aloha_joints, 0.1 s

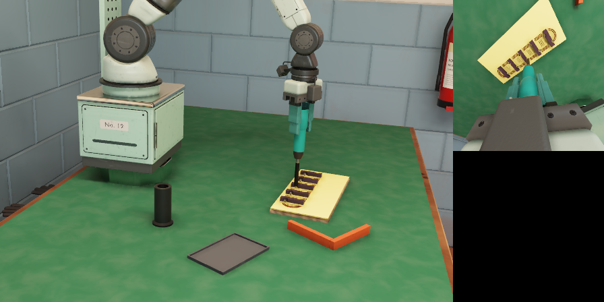R joints -11 36 -9 112 10 33 29, 446 -1 180, 0 0 -100, -55 -83 0, 34. Camera 577 -1385 552, -21 93 -31, 97 24 4
[-0.196, 0.621, -0.165, 1.961, 0.176, 0.570, 0.500, 0.36]

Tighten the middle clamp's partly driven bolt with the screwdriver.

[-0.207, 0.629, -0.173, 1.962, 0.170, 0.563, 0.509, 0.00]
